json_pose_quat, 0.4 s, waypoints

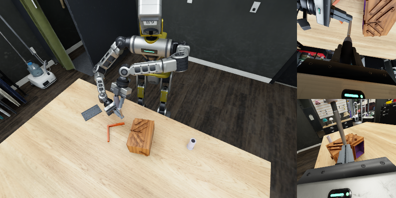R 532 -88 185, 50 86 -10, 87 -50 0, 2. L 539 -81 330, 49 -18 -85, 34 94 -1, 30. Base. Camera 969 240 1000, -60 -18 -78, -25 97 -3
{"right": {"position": [0.532, -0.088, 0.185], "rotation": [0.337, -0.642, -0.369, -0.582], "gripper": 0.002}, "left": {"position": [0.539, -0.081, 0.330], "rotation": [0.268, 0.163, 0.948, -0.049], "gripper": 0.030}, "base": [0.000, 0.000, 0.000]}

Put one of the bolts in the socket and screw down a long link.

{"right": {"position": [0.533, -0.088, 0.196], "rotation": [0.338, -0.640, -0.369, -0.584], "gripper": 0.000}, "left": {"position": [0.539, -0.081, 0.329], "rotation": [0.268, 0.163, 0.948, -0.048], "gripper": 0.020}}
